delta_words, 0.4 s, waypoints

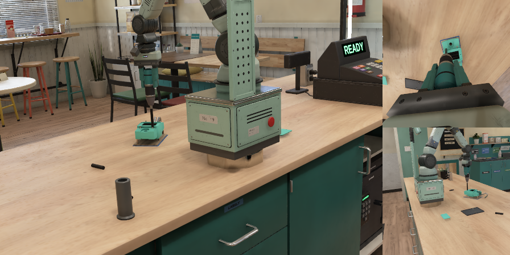R -174 317 1863, 0 100 0, -97 0 24, 36. Camera 552, -1 26 97, 100 5 0

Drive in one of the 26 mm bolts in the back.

R down 3 tipaway 0 close 36
